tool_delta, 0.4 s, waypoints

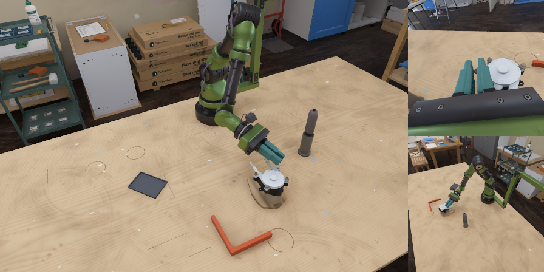R 200 652 648, 72 31 -61, -65 1 -76, 11. Camera 783, -3 65 76, 100 4 0

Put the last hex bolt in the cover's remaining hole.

R496500501500500500489
